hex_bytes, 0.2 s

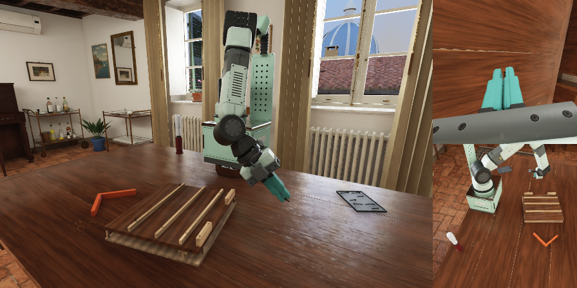R 176 284 570, 64 75 -14, 73 -66 -19, 6. Camera 406, 0 24 97, 100 1 0

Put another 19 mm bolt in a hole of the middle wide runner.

7056866838337DC573FFF
